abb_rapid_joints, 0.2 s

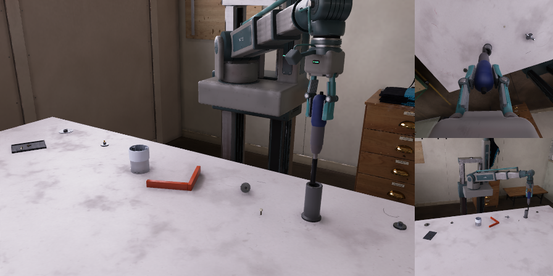R joints -46 104 119 108 -3 -98 67, 542 483 271, 11 4 -99, -38 -92 -8, 34. Torso joints 605. Base. Camera 1390 753 515, -78 -53 -34, -56 83 0
MoveAbsJ [-45.6,103.7,119.2,108.1,-3.3,-97.6,67.4], vmax, fine, tool0;
g_MoveTo 34.2;
Set_torso [605.0];
Set_base [0.0,0.0,0.0];

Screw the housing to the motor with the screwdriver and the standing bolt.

MoveAbsJ [-46.0,103.9,99.4,88.4,-8.0,-88.5,71.1], vmax, fine, tool0;
g_MoveTo 24.4;
Set_base [0.0,0.3,0.0];
